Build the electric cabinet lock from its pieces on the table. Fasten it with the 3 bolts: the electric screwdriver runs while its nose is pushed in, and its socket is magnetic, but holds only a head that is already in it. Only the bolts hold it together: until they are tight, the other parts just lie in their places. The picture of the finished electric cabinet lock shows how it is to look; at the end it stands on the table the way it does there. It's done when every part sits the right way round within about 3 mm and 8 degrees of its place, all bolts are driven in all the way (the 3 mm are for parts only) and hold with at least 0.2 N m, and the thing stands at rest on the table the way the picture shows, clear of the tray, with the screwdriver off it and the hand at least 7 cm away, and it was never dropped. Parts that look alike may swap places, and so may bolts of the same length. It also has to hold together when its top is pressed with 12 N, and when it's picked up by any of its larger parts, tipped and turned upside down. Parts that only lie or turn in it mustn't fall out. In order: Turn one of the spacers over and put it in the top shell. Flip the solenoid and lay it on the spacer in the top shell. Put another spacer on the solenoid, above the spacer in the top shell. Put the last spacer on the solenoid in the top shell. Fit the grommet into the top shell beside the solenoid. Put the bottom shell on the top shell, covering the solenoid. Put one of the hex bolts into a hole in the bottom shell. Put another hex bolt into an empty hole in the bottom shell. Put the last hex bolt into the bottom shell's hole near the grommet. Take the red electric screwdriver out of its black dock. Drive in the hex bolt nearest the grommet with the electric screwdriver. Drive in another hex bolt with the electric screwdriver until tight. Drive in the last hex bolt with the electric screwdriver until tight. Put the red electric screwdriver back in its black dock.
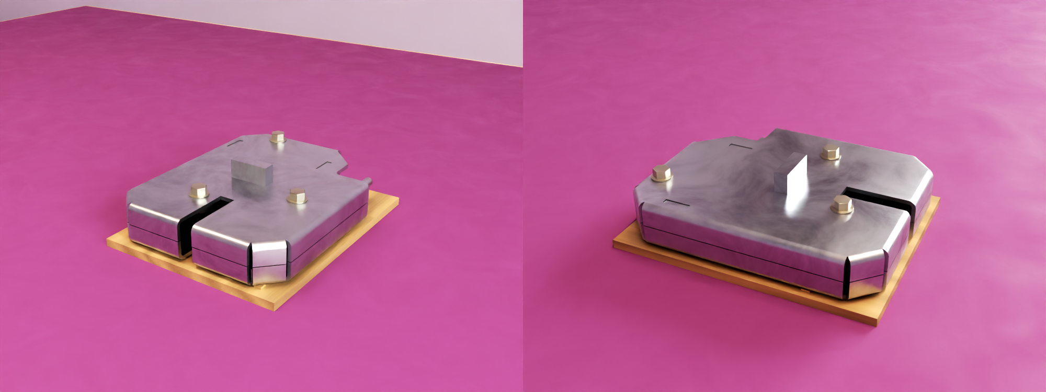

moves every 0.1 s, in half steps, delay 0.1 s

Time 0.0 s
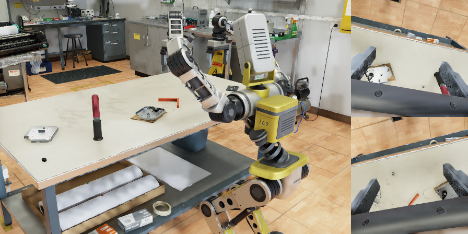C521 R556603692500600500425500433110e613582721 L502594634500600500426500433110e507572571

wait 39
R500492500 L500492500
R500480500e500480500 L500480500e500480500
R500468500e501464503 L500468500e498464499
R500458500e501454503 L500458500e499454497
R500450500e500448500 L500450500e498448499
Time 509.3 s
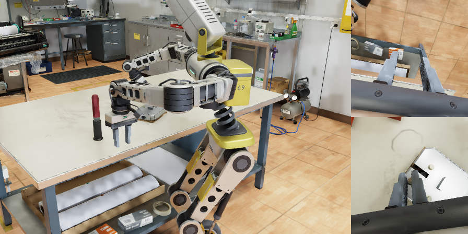C521 R466661736562578499527477407009e499594737 L454645547499600500425499434038e505582496

R475494412517554463500e423520463
R474496410517552463500e425510460
R473498408517552463500e427500456
R472494407517552463500e434498454
R473496415516548469500 Le500494500
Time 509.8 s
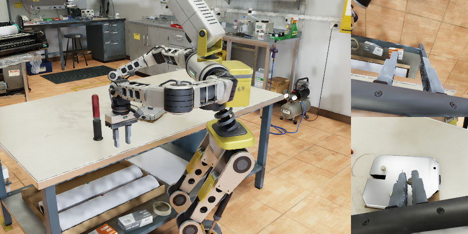C521 R459660714579557477478491403009e483597728 L454645547499600500425499434038e505582496

R483510447509530480500
R494520475504514491500
R497514492
hold
R501500502
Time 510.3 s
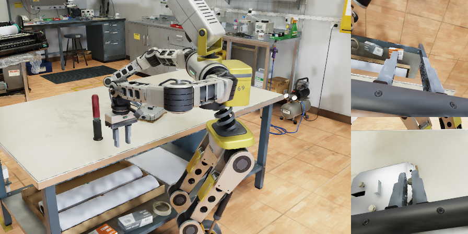C521 R456662704580549465459501409009e474599721 L454645547499600500425499434038e505582496

hold
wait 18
R502500499
R510500496
R521500492500498500500
R535502485
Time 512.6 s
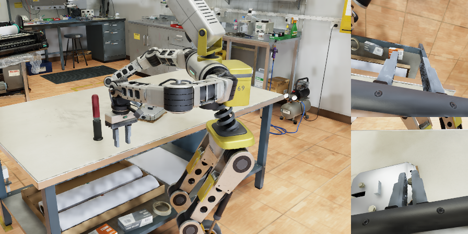C521 R457662704580549465459501409009e475598722 L454645547499600500425499434038e505582496

R544506480
R539512483
R528516487
R516516492
R510514496
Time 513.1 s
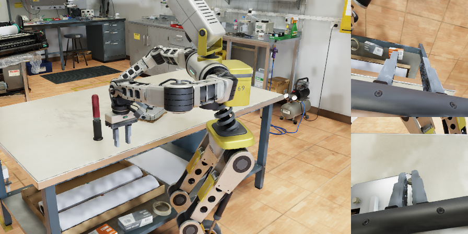C521 R467665699580549466460501408009e482597727 L454645547499600500425499434038e505582496

R503510498
R501506497
R501504497
R502506499
R503506498
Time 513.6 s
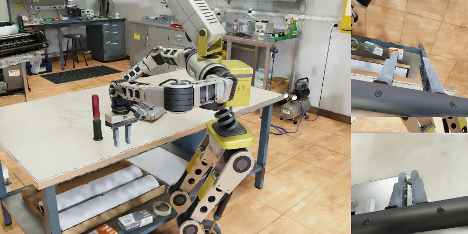C521 R468666699580549466460501408009e482598727 L454645547499600500425499434038e505582496

R503508498498500497500
R500506500493500485500
R498506501491500478500
R498506501492500484500
R501508502
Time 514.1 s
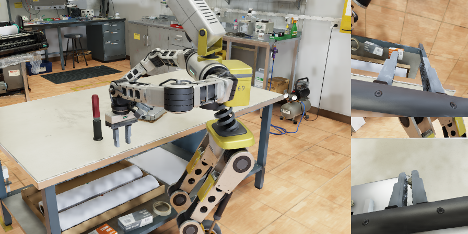C521 R467666699585537463460500408009e477602723 L454645547499600500425499434038e505582496

R501508502500500500500
R500510500
R498510501
hold
hold
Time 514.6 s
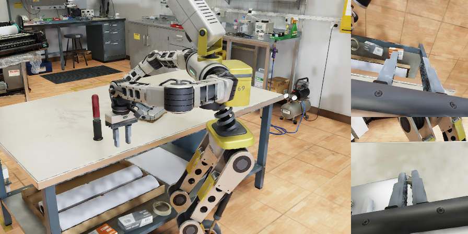C521 R467667699586535463460500408009e476603722 L454645547499600500425499434038e505582496

hold
hold
hold
hold
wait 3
R500508500
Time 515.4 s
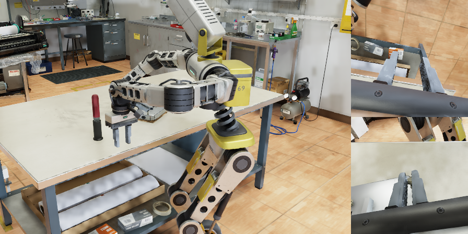C521 R467667699586535463460500408009e476603722 L454645547499600500425499434038e505582496

R498508501
hold
R498506501
R499506503
R501506502
hold
R502506499
